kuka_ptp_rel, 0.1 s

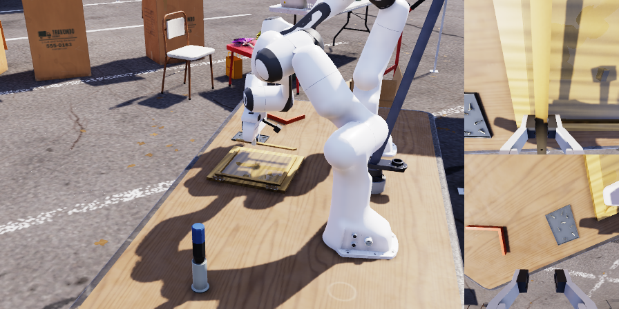R joints -2 -16 0 151 0 45 27, 468 -381 241, 1 0 -100, 50 87 1, 32. L joints 22 40 30 106 -29 41 -116, 468 -127 79, 0 0 -100, 7 100 0, 13. Camera 34 1705 901, 25 -87 -43, -96 -28 0

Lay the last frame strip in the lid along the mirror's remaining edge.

L: PTP_REL {A1 0.44, A2 0.71, A3 -0.22, A4 -0.77, A5 -0.19, A6 0.08, A7 0.17}
L: GRIP(9.2)
